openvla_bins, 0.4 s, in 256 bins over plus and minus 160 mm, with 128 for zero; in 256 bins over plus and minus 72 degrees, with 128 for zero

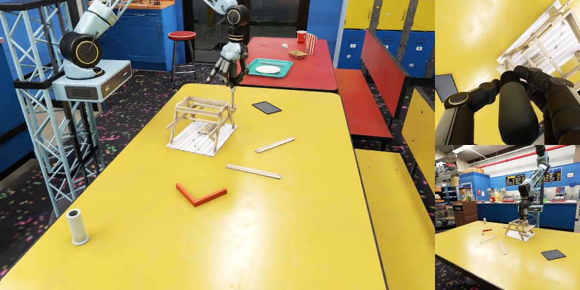R 69 -286 1507, -5 88 47, -93 13 -34, 23, tips 0 -20 175, 30 19 177, 0 26 178, -30 107 171. Base. Camera 729, -1 -87 -49

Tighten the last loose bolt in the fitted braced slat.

128 128 128 128 128 128 13 128 128 128 128 128 128 128 128 128 128 128 128 128 128 128
